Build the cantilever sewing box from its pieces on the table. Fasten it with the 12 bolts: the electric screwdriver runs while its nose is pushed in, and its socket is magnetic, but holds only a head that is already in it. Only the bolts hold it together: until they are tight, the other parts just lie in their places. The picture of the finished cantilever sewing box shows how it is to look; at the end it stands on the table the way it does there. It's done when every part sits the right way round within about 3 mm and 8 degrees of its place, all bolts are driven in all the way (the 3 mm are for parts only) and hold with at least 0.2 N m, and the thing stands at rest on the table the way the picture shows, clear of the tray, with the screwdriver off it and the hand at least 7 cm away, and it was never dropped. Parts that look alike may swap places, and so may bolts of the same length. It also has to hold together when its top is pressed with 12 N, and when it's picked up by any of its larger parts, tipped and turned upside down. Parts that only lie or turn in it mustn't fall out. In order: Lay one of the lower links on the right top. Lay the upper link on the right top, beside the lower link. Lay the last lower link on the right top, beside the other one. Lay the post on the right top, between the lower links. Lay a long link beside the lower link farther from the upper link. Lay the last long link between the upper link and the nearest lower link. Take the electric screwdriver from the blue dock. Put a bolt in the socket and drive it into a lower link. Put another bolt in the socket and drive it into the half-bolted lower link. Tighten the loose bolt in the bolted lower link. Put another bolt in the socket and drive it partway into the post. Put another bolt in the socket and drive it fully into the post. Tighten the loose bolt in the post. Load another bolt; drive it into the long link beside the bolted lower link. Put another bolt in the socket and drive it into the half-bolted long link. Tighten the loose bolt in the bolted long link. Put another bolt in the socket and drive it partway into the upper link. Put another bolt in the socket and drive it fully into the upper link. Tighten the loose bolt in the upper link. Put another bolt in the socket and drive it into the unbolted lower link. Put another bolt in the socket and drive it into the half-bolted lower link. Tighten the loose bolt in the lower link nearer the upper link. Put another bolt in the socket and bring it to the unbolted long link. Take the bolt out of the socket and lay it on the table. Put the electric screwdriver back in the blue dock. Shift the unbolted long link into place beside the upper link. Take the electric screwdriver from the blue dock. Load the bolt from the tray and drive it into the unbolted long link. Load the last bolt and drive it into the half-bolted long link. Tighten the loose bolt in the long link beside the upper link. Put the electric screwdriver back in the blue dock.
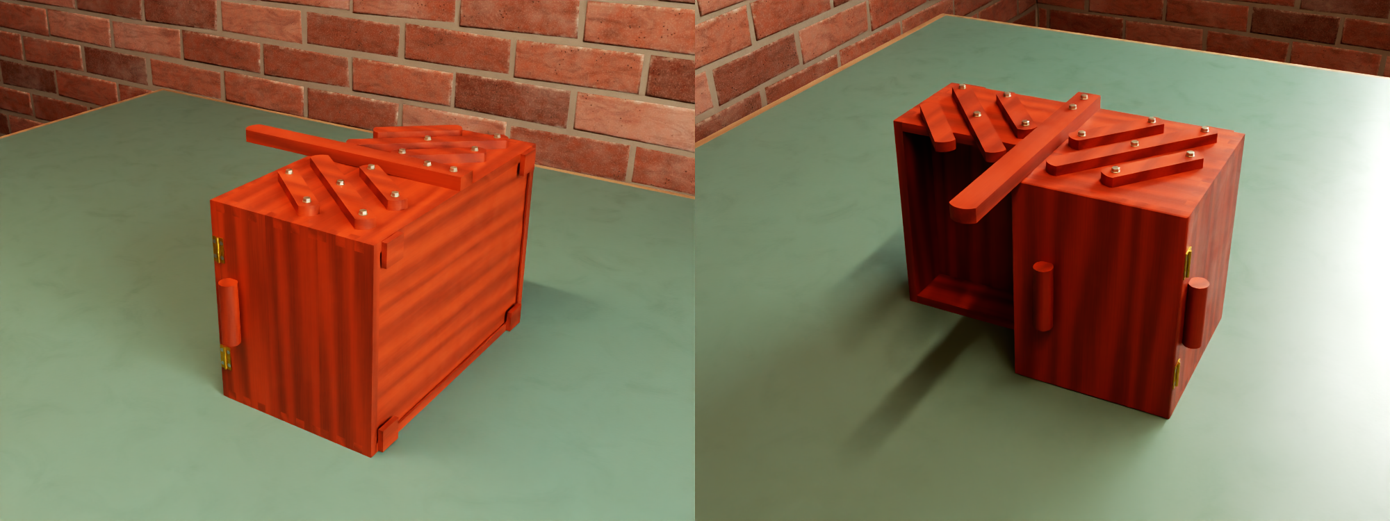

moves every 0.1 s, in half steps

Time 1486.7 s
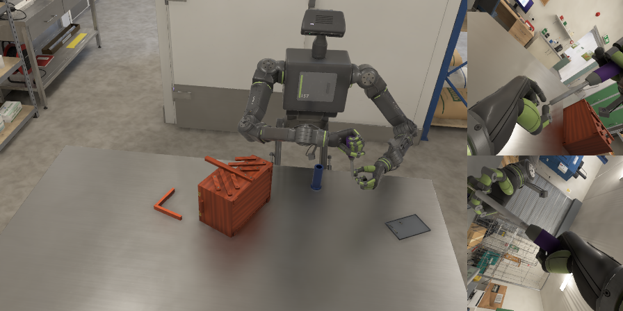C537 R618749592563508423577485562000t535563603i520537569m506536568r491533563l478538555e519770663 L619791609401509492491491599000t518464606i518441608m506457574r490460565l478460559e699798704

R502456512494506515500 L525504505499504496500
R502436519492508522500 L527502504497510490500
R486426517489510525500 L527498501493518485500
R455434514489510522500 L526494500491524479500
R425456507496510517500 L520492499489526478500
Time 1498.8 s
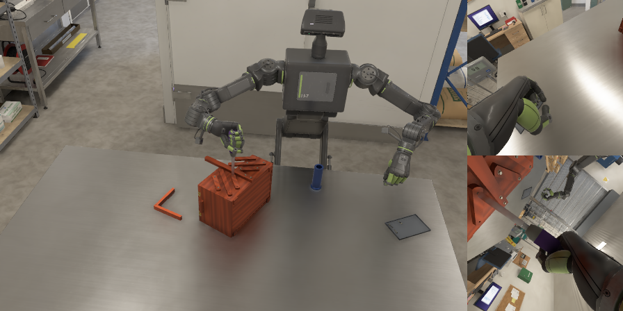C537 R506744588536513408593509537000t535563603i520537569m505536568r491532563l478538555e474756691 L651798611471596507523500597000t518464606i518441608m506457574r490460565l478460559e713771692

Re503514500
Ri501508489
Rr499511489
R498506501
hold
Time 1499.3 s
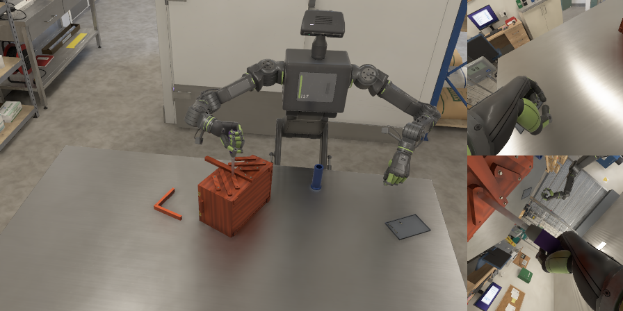C537 R506744588536514408593509537000t535563603i520537569m505536568r491532563l478538555e474757691 L651798611471596507523500597000t518464606i518441608m506457574r490460565l478460559e713772692

R498504501
R500502503
R500500503
R500496503
R498492504496500498500
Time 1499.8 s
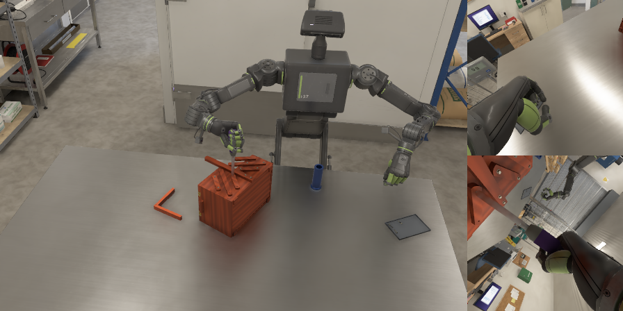C537 R506743588536513408592509537000t535563603i520537569m505536568r491533563l478538555e474757691 L651798611472596507523500597000t518464606i518441608m506457574r490460565l478460559e713772692

R498484504
R500474503
R503460503
R504454505
R501450504
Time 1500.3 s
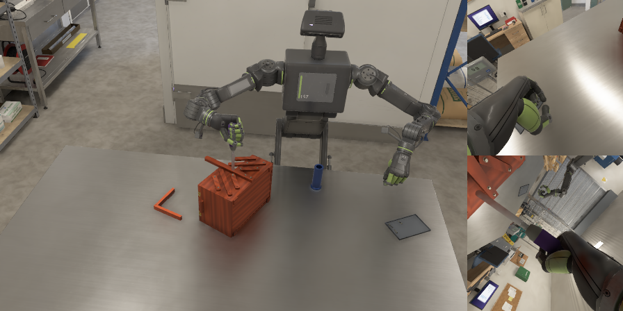C537 R506735588536511407593509537000t535563603i520537569m505536568r491533563l478538555e474754690 L651798611472596507523500597000t518464606i518441608m506457574r490460565l478460559e713771692

R500460503
R501474502
R501486502
hold
R501496504
hold
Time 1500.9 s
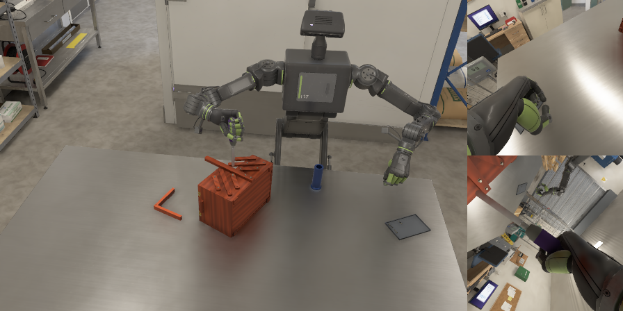C537 R506731588536511407593509537000t535563603i520537569m505536568r491533563l478538555e475752689 L651798611472596507523500597000t518464606i518441608m506457574r490460565l478460559e713771692

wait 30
Rr499511489
hold
hold
hold
hold
B500502498
B500512487
B500527469
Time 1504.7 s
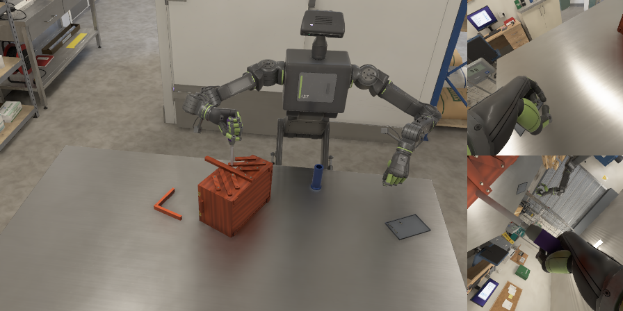C537 R505731589535511407593508536000t535563603i520537569m505536568r491533563l478538555e476752690 L650798610472596507525500597000t518464606i518441608m506457574r490460565l478460559e714771690

B500540453
R518490503501500502500 B501546447
Rm501508492 B501546449
B501537459
B500522474
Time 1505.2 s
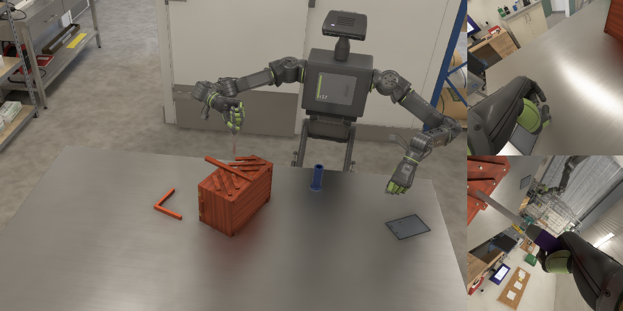C537 R504730605516512402598509518000t535563603i520537569m506536568r491533564l478538555e491752709 L651799598473595513542500591000t518464606i518441608m506457574r490460565l478460559e726772667

R487502503m500508491
Rr499510489
hold
hold
hold
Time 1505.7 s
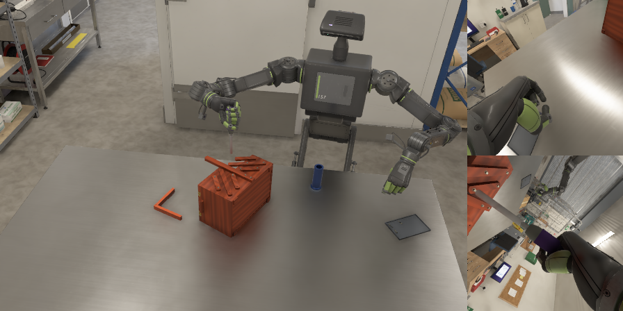C537 R501731606516511402598508517000t535563603i520537569m506536568r491533564l478538555e492752711 L648798599474596513543500590000t518464606i518441608m506457574r490460565l478460559e726771665

hold
hold
hold
hold
hold
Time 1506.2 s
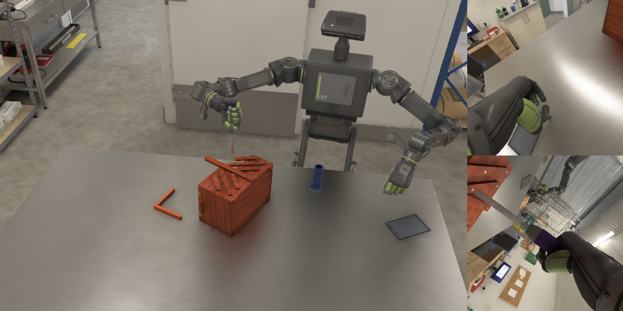C537 R502731606516511402598508517000t535563603i520537569m506536568r491533564l478538555e492752711 L648798598474596513543500590000t518464606i518441608m506457574r490460565l478460559e726771665

Rm499508491
hold
hold
hold
hold
hold
hold
Rm501508490
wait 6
L503498500
L509506495499510498500
L517516489496522498500
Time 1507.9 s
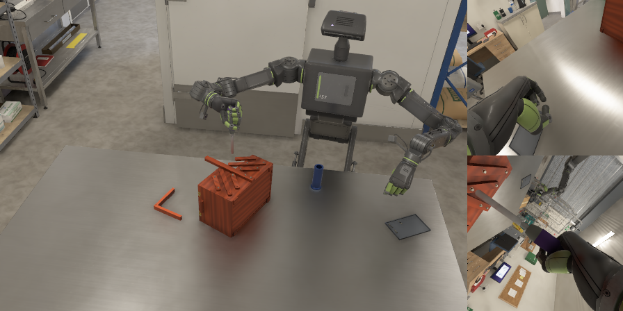C537 R502731606516511402598508517000t535563603i520537569m506536568r491533564l478538555e492752711 L650799597475596513547500588000t518464606i518441608m506457574r490460565l478460559e726772665

L526528481493538495500
Rm500508490 L535538474492550494500
L543548464489562493500
L549556459488570492500
L552562459487576490500
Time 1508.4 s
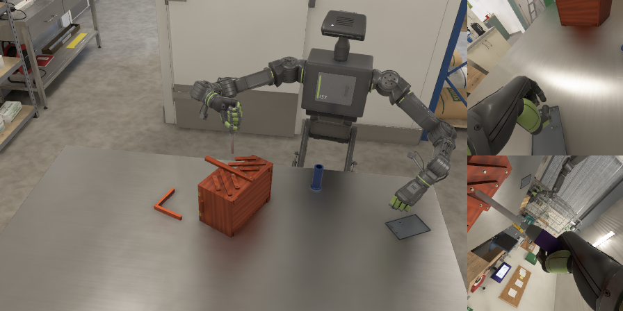C537 R502731606516511402598508517000t535563603i520537569m506536568r491533564l478538555e492752711 L659811589487598515582502557000t518464606i518441608m506457574r490460565l478460559e720774660

L549560462485574491500
L535558474489554493500
L521554485493532495500
Rm499508491r499510488 L512542495495514497500
Ri501507488 L505530503
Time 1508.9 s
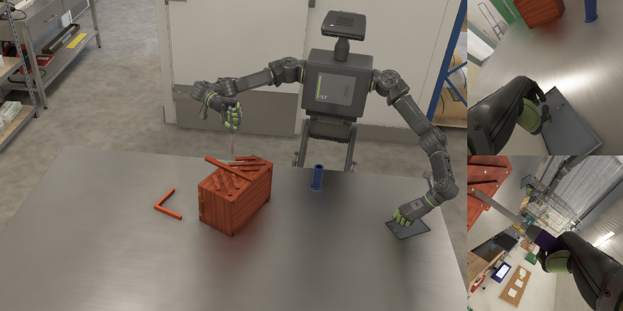C537 R502731606516511402598508517000t535563603i520537569m505536568r491533563l478538555e492752711 L668827583497599511598501518000t518464606i518441608m506457574r490460565l478460559e707776651

L503514503499500498500
L501504502
Rm500508491r500510489
hold
hold
hold
hold
Rm501508491
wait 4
Rr499510489
Rm500508491
Ri501508489
hold
hold
hold
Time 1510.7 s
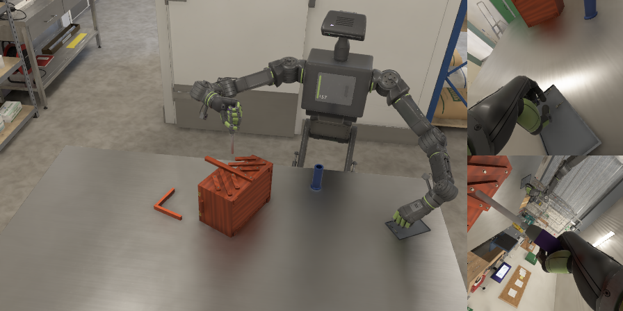C537 R502731606516511402598508517000t535563603i520537569m506536568r491533563l478538555e492752711 L668828583498599510598500518000t518464606i518441608m506457574r490460565l478460559e707777652

hold
hold
hold
hold
hold
hold
hold
Rm499508491
hold
hold
Rm500508491
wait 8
Rm501508491
L501498504
L499498506500498500500
L501500507500494500500
L502502509498492501500
Rm500508491 L502502509500490503500
